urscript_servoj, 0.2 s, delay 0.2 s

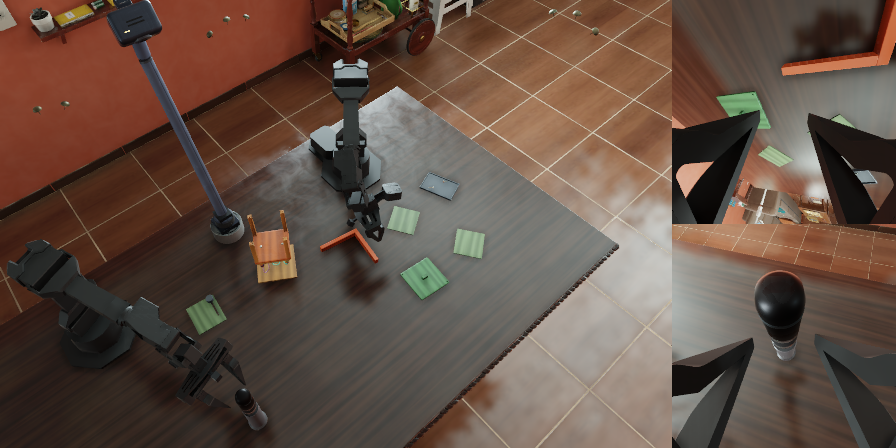R joints 24 4 100 -4 37 6, 520 -270 193, 59 23 -77, 35 -94 0, 56. L joints 40 -2 115 -24 62 -62, 375 300 122, 32 19 -93, -89 40 -22, 43. Camera 941 -272 1317, -46 34 -82, 63 77 -3
servoj([0.4253, 0.0728, 1.7412, -0.0646, 0.6442, 0.1061]) # right
rq_move(40) # right
servoj([0.6965, -0.0278, 2.0021, -0.4104, 1.0790, -1.0816]) # left
rq_move(87) # left

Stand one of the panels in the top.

servoj([0.4955, 0.1269, 1.8337, -0.2877, 1.1023, -1.0815]) # left
